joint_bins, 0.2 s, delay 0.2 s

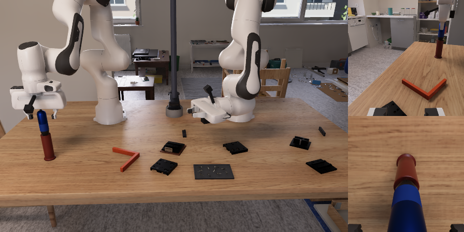R joints -5 -5 -20 147 -3 37 -23, 465 -546 195, 0 0 -100, 0 -100 0, 80. L joints 3 12 16 151 127 76 12, 467 60 198, 34 -94 -1, -94 -34 -1, 33. Camera 1541 -49 631, -92 3 -38, 3 100 0

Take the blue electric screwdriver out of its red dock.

128 128 128 128 127 128 129 127 128 128 128 128 128 128 128 106
